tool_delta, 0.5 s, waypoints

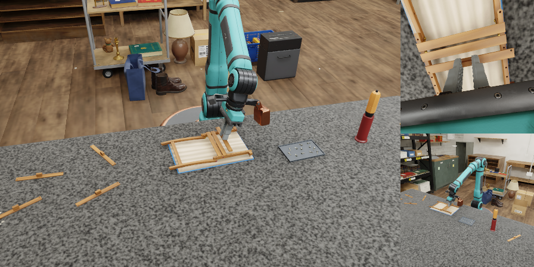R 93 796 1096, -25 97 -6, -28 -1 96, 17. Base. Camera 855, 0 58 81, 100 0 0

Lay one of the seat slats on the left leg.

R504493506501501500484 B500500500
